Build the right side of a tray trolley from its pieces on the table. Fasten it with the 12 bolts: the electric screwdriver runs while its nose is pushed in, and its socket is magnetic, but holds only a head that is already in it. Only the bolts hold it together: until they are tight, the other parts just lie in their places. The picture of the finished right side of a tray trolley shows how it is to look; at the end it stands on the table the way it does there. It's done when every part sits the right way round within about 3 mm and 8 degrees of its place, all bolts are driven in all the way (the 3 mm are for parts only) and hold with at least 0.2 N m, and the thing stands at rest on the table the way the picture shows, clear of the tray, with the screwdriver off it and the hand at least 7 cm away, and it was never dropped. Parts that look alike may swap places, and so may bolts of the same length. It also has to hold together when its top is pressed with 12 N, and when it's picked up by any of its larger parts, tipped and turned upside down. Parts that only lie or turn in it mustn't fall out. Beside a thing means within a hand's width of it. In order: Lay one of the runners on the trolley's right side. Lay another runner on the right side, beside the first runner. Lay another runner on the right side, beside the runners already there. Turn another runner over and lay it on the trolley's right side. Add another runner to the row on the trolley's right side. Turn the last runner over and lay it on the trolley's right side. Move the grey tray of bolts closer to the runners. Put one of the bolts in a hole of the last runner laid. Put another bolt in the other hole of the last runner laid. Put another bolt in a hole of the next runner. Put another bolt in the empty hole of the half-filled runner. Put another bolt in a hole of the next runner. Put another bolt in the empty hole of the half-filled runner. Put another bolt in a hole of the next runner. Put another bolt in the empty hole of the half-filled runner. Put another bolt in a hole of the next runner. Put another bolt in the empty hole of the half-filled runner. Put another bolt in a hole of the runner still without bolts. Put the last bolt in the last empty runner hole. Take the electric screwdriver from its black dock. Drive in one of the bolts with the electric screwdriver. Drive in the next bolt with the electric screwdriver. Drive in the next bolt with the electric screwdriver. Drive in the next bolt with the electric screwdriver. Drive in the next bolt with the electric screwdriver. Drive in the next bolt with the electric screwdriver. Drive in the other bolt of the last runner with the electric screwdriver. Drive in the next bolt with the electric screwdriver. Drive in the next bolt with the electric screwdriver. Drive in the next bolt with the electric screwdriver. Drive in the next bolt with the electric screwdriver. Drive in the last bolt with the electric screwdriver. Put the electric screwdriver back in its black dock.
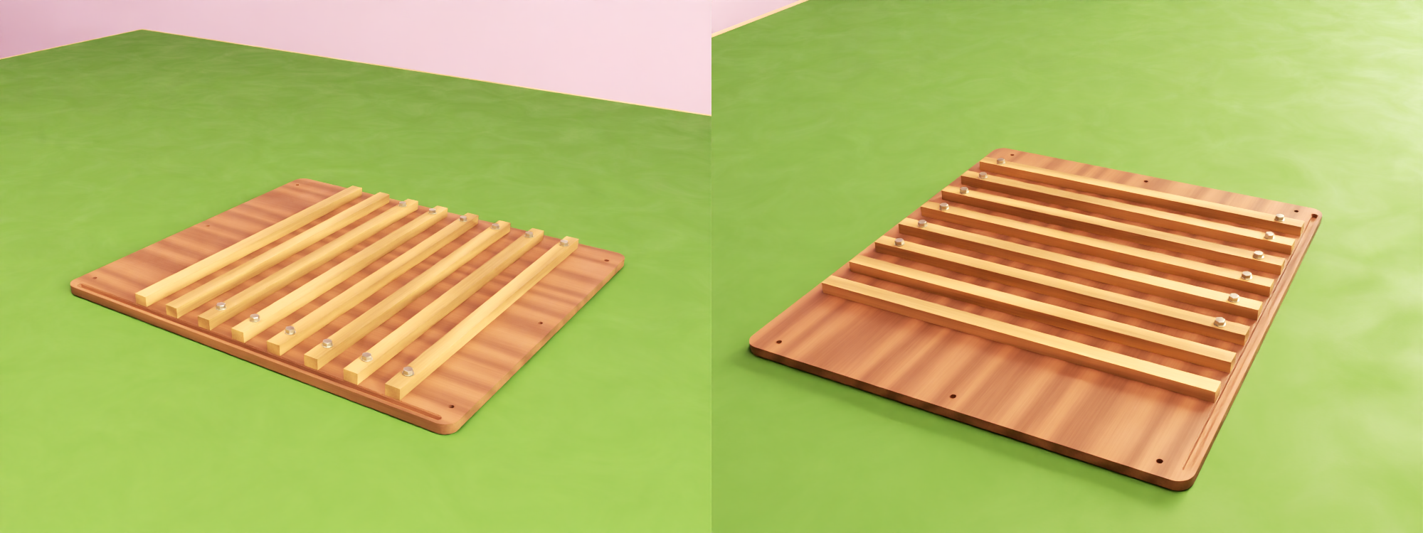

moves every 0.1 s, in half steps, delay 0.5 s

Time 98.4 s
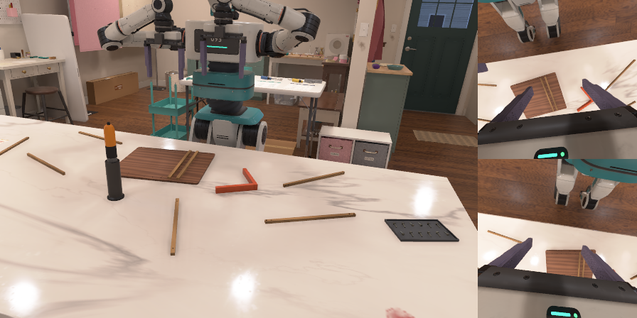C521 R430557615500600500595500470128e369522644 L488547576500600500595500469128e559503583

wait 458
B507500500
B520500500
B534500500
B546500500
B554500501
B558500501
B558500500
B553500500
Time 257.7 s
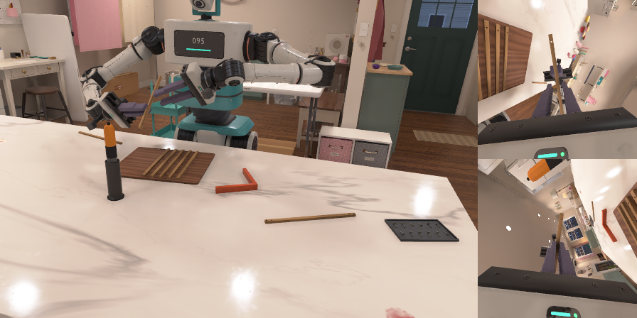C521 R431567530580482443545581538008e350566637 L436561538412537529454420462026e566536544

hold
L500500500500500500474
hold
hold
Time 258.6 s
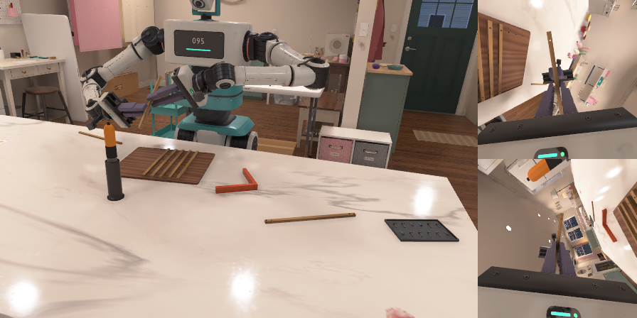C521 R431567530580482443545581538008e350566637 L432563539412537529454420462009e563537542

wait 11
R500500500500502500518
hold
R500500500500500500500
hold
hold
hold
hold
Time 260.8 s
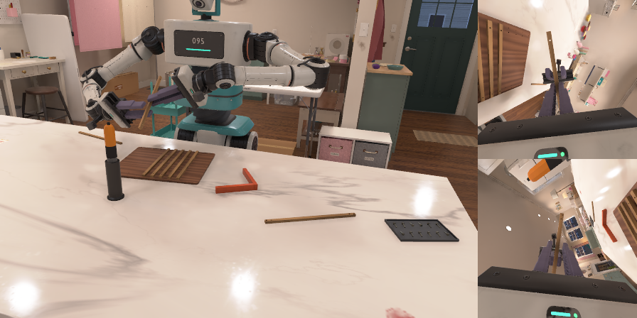C521 R431567530580482443545581538026e350566637 L432563539412537529454420462009e563537542

R451528551532502534500 L516524503488508476500
R461532548537502538494 L495554512482512464500
R464532545538504540500 L483570518477514455500
R465528547538504540500 L483572518475514453500
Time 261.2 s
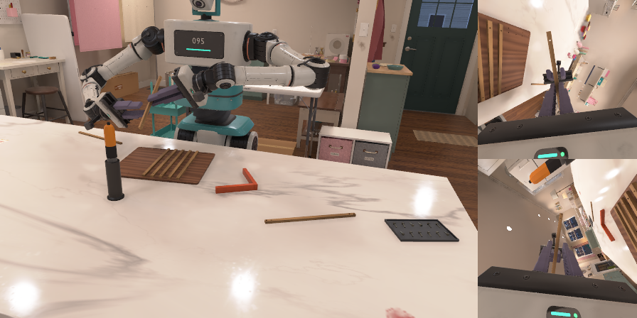C521 R426569534580483443545581539026e349565640 L432563539412538529453420462009e563537542

R465526549537504538500 L486570517475512455500
R463526548537504538500 L486568515475512455500e400444482
R461528548540504540500e500472515 L486566515475514455500
R458530551540506540500 L486566515473514454500
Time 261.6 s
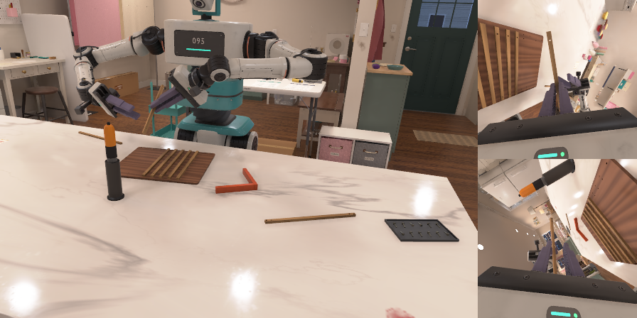C521 R416575545579518441525578558029e339544651 L433571541424558529436428475009e559531540

R453532557542508541500 L488568514473514454500e371466512
R446526561542512539500e498494492 L488562514475514453500
R440532569541518537500 L490566514476512457500
R436534575541524535500 L489572512479510467500
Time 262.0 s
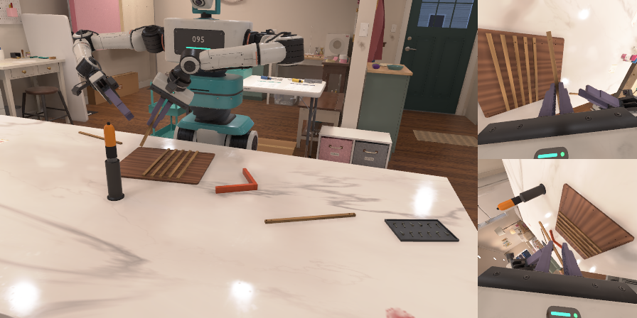C521 R408580555566556449506564577024e337528658 L430586544451584523413451494009e540519534

R434538582539530532500 L492572509487508479500
R434538584533534525500 L496556501495504491500
R439538586529538520500 L499540498
R441536586524542517500 L500522500
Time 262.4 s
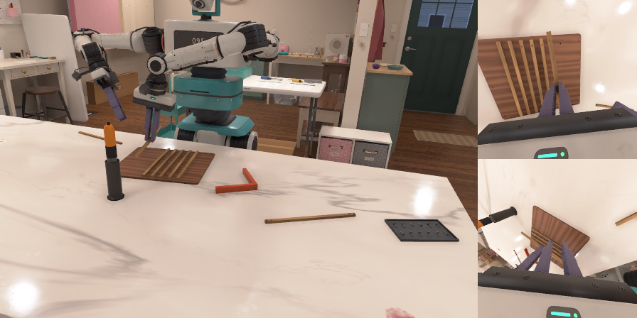C521 R397587568541585467498537593024e337527658 L427601548486599508402485511009e511512536

R443536583521542514500 L501510502
R442538581521542512500e515490548
R454542565516534512500
R474546536511518507500
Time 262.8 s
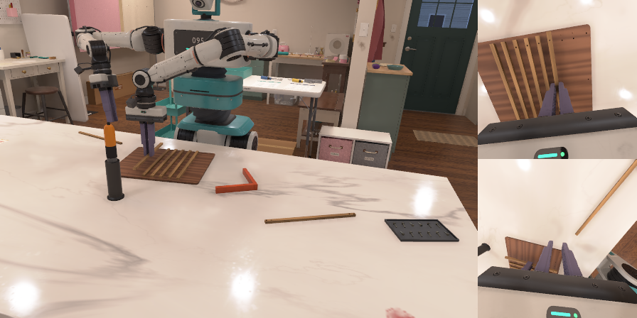C521 R381596588513598487520511597024e338524664 L426616549500600501401500516009e494518541

R492540513505506503500
R499522503
hold
hold
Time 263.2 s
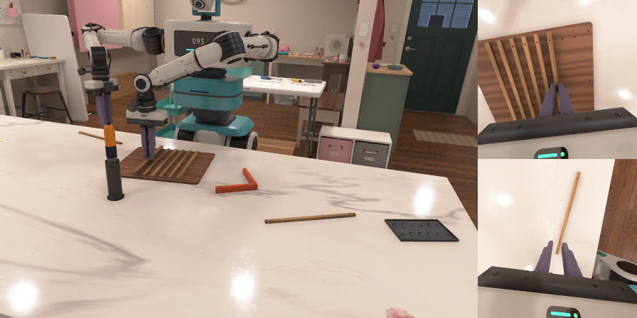C521 R370604604502600497546501589024e341521673 L426617549500600501401500516009e494519541

hold
hold
hold
hold
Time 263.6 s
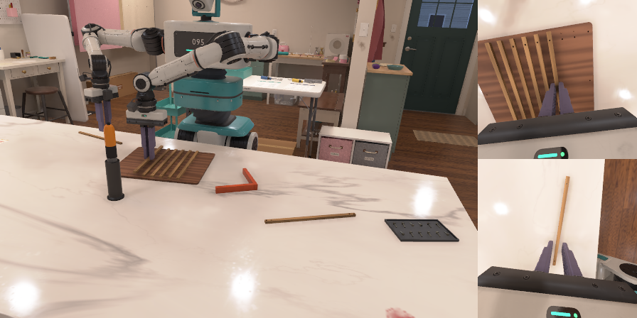C521 R368611607500600501550500586024e341522674 L426617549500600501401500516009e494519541

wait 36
L500500500499500498500
L499498498499500496500
L500500500
L502504499
L502506499
L500506500
L500506500
L499506498
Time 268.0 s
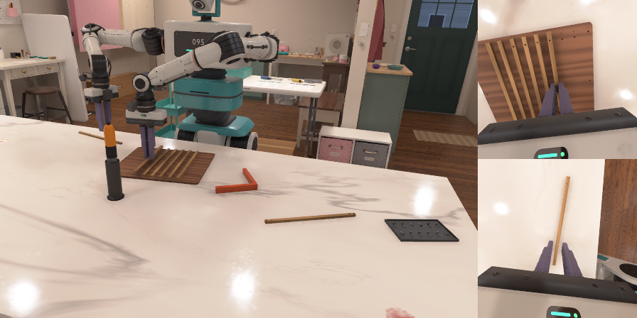C521 R368610607500600501550500587024e341522674 L426617549501600500401501516009e493519542

L499506498
L500506500
L500504500
hold
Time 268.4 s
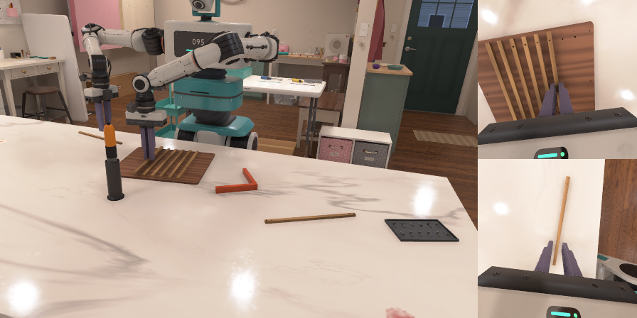C521 R368610607500600501550500587024e341522674 L426618549501600500401501516009e493520542

hold
hold
hold
hold
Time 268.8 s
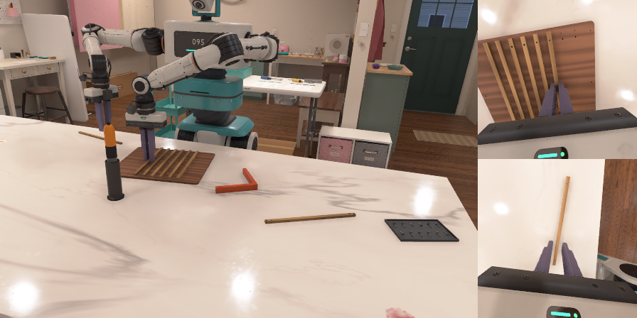C521 R368610607500600500550500587024e341522674 L426619549501600500401501516009e493521542

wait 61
L500502500500500500515
L500502500500500500508
hold
hold
hold
hold
R498500501 L500496500
R482500510 L500476500
R465502522 L506452498500500500508
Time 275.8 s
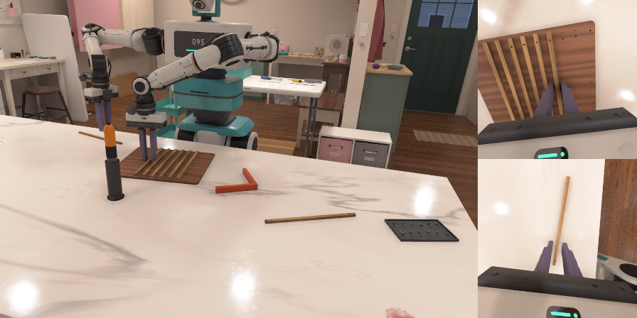C521 R368610607500600501550500587024e341522674 L426619548501600500401501516018e493521542

R460520527 L535444491
R466538524 L564448484
R479540513 L583460478
R491534505 L591470477
R499524503 L596476478e589468484
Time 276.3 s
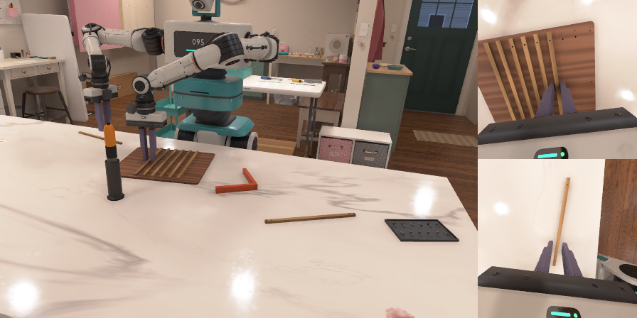C521 R366610608500600501550500587024e341521675 L426617548501600500401501516017e493520542

R500514500e497508499 L598476477
R500508500 L597474475
R500506500 L597472475e596476505
L595470476
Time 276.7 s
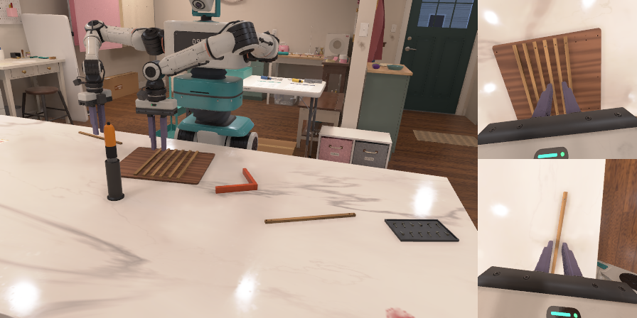C521 R359618612500600501550499587024e343519678 L440605545501600500401501516025e512509536

L596474478
R500502500 L595478476
L594478472500500500500
L595476474
